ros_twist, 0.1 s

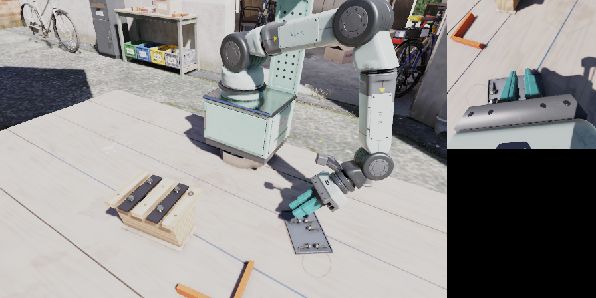R 233 288 57, 46 -59 -66, -78 -62 0, 18. Camera 817 419 596, -71 -45 -53, -55 84 2

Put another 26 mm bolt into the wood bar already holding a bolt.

twist: {linear: {x: -0.032, y: 0.023, z: -0.037}, angular: {x: -0.13, y: -0.07, z: 0.03}}
gripper: {position: 0.018}
